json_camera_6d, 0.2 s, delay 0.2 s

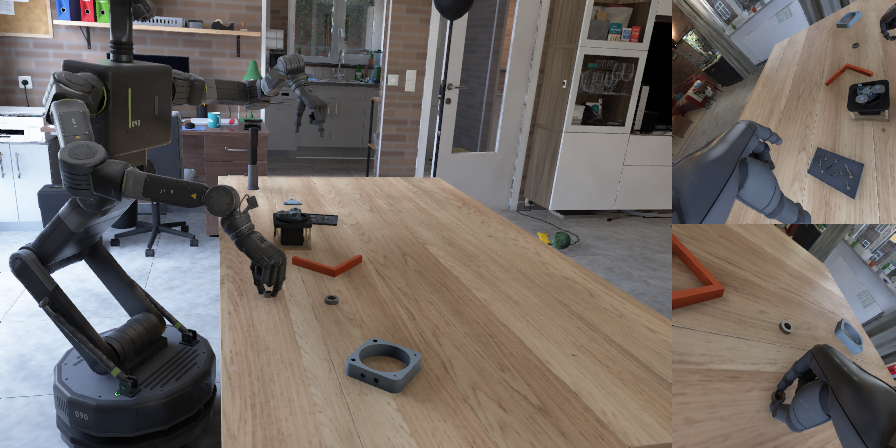R -150 146 1217, -5 95 31, 94 15 -30, 6, tips 16 31 124, 16 60 126, 7 44 67, -10 41 59, -21 40 54. L -84 -295 1739, -6 95 29, -77 -23 60, 65, tips 15 8 124, 15 -101 125, 6 -43 74, -10 -40 66, -22 -39 60. Base. Camera 536, 5 -95 -31
{"right": {"position": [-0.150, 0.146, 1.217], "rotation": [0.336, -0.274, 0.901, 0.941, 0.150, -0.304], "gripper": 0.006, "thumb": [0.016, 0.031, 0.124], "index": [0.016, 0.060, 0.126], "middle": [0.007, 0.044, 0.067], "ring": [-0.010, 0.041, 0.059], "little": [-0.021, 0.040, 0.054]}, "left": {"position": [-0.084, -0.295, 1.739], "rotation": [-0.638, 0.192, -0.746, -0.768, -0.228, 0.598], "gripper": 0.065, "thumb": [0.015, 0.008, 0.124], "index": [0.015, -0.101, 0.125], "middle": [0.006, -0.043, 0.074], "ring": [-0.010, -0.040, 0.066], "little": [-0.022, -0.039, 0.060]}, "base": [0.000, 0.000, 0.000]}

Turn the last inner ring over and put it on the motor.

{"right": {"position": [-0.150, 0.125, 1.213], "rotation": [0.340, -0.298, 0.892, 0.939, 0.165, -0.303], "gripper": 0.000, "thumb": [0.016, 0.037, 0.122], "index": [0.016, 0.055, 0.124], "middle": [0.006, 0.044, 0.067], "ring": [-0.011, 0.042, 0.059], "little": [-0.021, 0.040, 0.054]}, "left": {"position": [-0.087, -0.333, 1.694], "rotation": [-0.675, 0.101, -0.731, -0.736, -0.169, 0.656], "gripper": 0.036, "thumb": [0.015, -0.013, 0.125], "index": [0.015, -0.079, 0.125], "middle": [0.006, -0.043, 0.074], "ring": [-0.010, -0.040, 0.066], "little": [-0.022, -0.039, 0.060]}, "base": [0.000, 0.000, 0.000]}
